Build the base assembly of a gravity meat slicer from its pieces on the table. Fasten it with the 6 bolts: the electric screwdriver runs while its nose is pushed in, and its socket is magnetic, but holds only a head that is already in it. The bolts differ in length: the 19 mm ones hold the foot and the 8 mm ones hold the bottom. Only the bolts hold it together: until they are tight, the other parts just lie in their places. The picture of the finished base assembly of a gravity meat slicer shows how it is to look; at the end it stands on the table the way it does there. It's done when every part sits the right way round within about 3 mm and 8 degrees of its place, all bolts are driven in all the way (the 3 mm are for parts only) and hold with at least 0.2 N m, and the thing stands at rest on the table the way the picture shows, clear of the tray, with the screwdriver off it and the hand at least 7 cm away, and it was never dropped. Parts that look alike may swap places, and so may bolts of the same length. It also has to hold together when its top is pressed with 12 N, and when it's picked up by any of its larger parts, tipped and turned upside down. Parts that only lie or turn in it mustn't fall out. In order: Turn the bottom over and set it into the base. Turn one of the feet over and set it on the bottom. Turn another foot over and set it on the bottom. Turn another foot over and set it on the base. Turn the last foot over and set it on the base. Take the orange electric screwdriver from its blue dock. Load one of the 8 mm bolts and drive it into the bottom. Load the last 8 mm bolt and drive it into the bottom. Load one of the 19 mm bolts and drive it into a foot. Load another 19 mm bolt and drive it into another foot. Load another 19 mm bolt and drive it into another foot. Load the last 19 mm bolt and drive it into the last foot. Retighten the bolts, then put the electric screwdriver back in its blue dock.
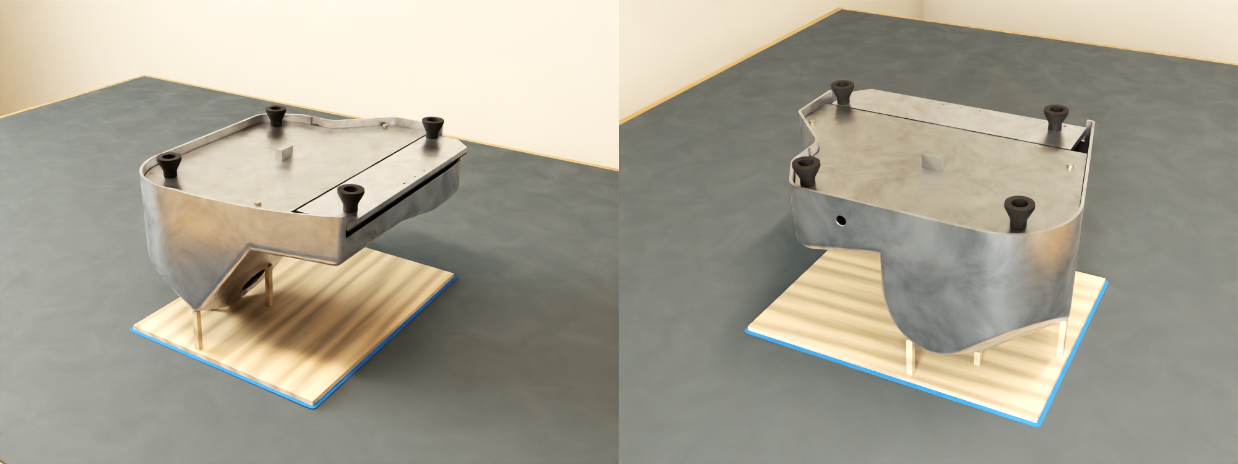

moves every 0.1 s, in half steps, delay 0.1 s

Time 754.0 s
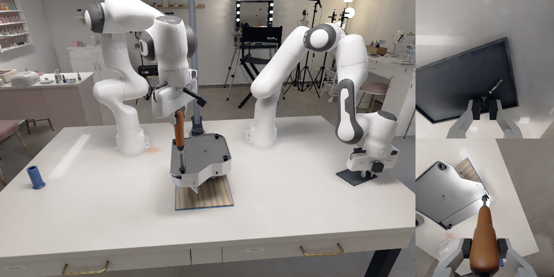C528 R474581434501600499456500410034e406511532 L672672478499600500599501510012e621533529

L498504500
L500504500
hold
hold
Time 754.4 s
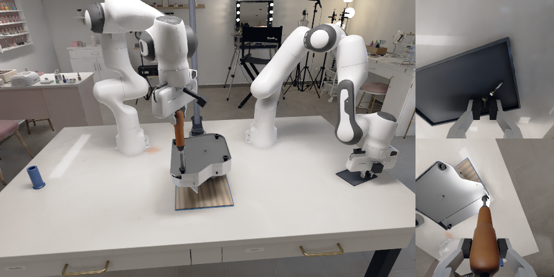C528 R474581434501600499456500410034e406511532 L671673478499600500599501510012e621533529

hold
hold
hold
hold
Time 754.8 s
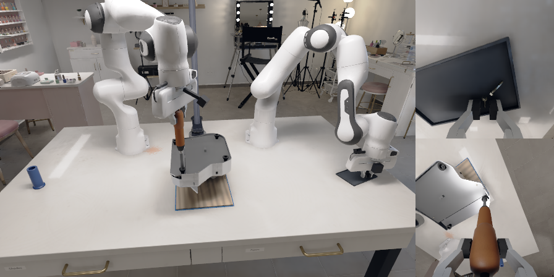C528 R474581434501600499456500410034e406511532 L671673478499600500599501510012e621533529

hold
hold
hold
hold
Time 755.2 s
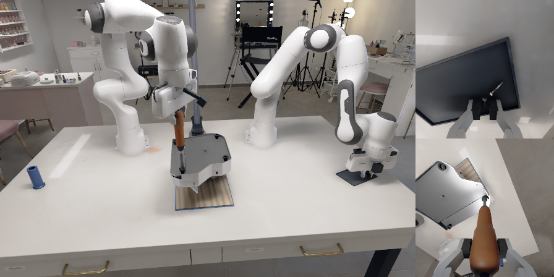C528 R474581434501600499456500410034e406511532 L671673478499600500599501510012e621533529

hold
hold
hold
hold
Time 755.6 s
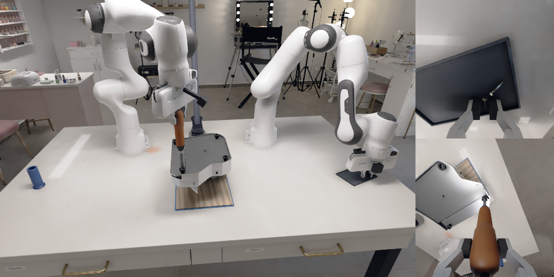C528 R474581434501600499456500410034e406511532 L671673478499600500599501510012e621533529

hold
hold
hold
hold
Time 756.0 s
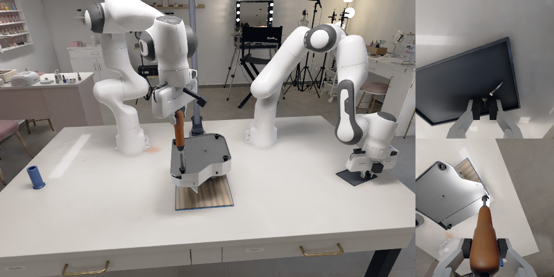C528 R474581434501600499456500410034e406511532 L671673478499600500599501510012e621533529

hold
hold
hold
hold
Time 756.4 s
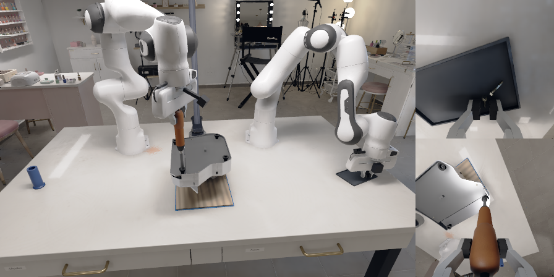C528 R474581434501600499456500410034e406511532 L671673478499600500599501510012e621533529

hold
hold
hold
hold
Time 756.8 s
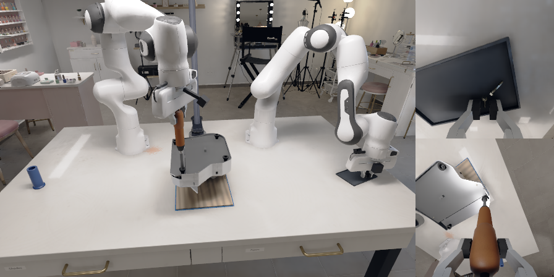C528 R474581434501600499456500410034e406511532 L671673478499600500599501510012e621533529

hold
hold
hold
L500502500500500500497
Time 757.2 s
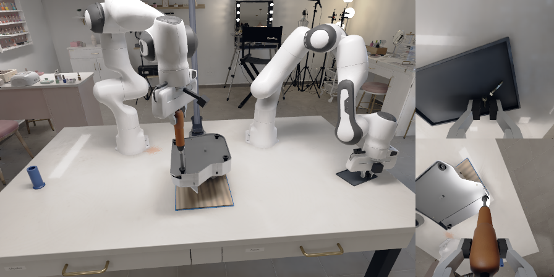C528 R474581434501600499456500410034e406511532 L671673478499600500599501510012e621533529

hold
hold
L500502500500500500497
hold
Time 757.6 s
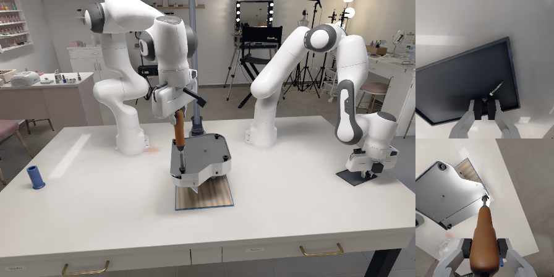C528 R474581434501600499456500410034e406511532 L672673478500600500599500510002e621533529

hold
hold
hold
hold
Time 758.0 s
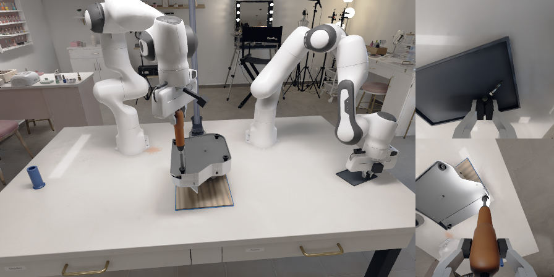C528 R474581434501600499456500410034e406511532 L672673478500600500599500510002e621533529

hold
hold
hold
hold
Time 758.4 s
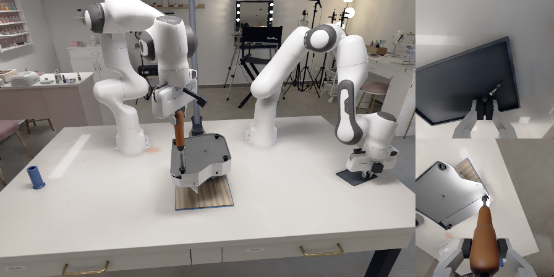C528 R474581434501600499456500410034e406511532 L672673478500600500599500510002e621533529

hold
hold
hold
hold
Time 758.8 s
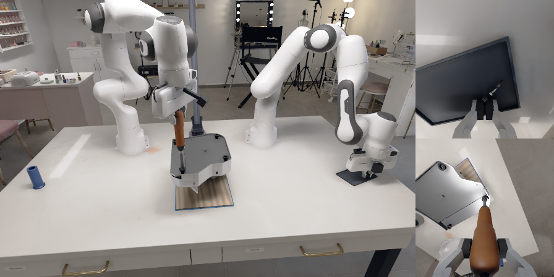C528 R474581434501600499456500410034e406511532 L672673478500600500599500510002e621533529

hold
hold
hold
hold
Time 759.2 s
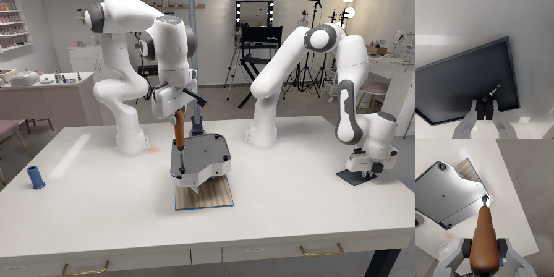C528 R474581434501600499456500410034e406511532 L672673478500600500599500510002e621533529

hold
hold
L500498500
R500502502 L500484500
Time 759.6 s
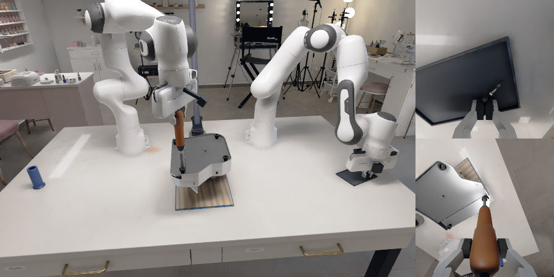C528 R474581434501600499456500410034e406511532 L671673478499600500599501510002e621533529

R500504502 L498468496500498500500
R500508502 L483456494500494504500e481472523
R500508500 L461456493499490510500
R500508500 L436458490500484516500
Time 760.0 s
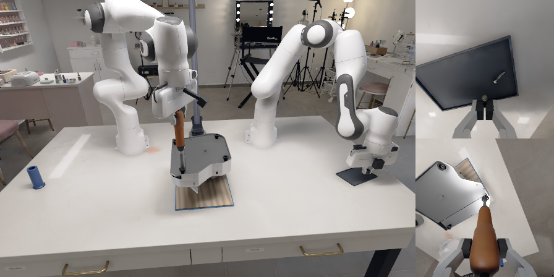C528 R474582434501600499456499410034e406511532 L668665477496600500599504514002e617528533

R498510500 L413460484501478522500
L403460484503474526500
L404462486503474528500
R500508500 L401462484505474528500
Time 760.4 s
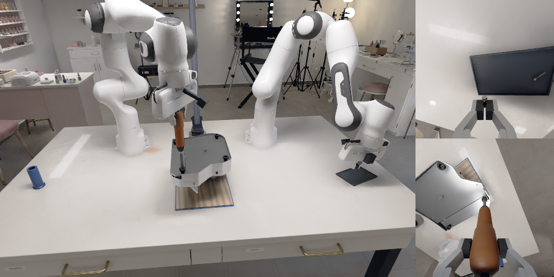C528 R474582434501600499456500410034e405511532 L648656473479598499593520532002e608521537

L401464484505476528500
L401462482507476527500
L403464482507476527500
L401464484509476527500
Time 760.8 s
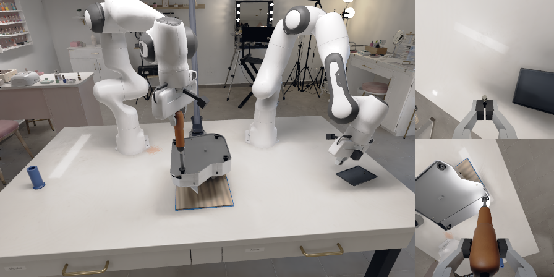C528 R474582434501600499456500410034e406511532 L627648470462592497580535549002e599516539

L402468486511476527500
R502508500 L401464482511478527500
L401462480512478529500
L401460480514480529500
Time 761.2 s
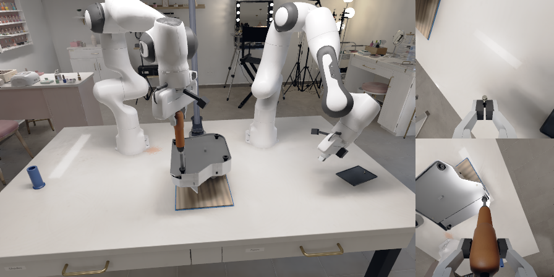C528 R474582434501600499456500410034e406511531 L606641466445583496562544565002e591513540

L401460482514480529500
L401460482516480528500
L401462482516480528500
R500508500 L401462482518482528500
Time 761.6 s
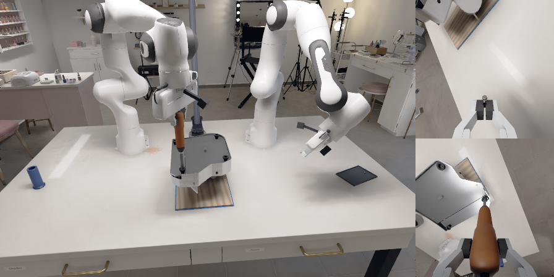C528 R474582434501600499456500410034e406511531 L585633462430571495541546578002e584512542

L403464482518484528500
L403464482518484528500
L401464480520484528500
L401462480520486528500
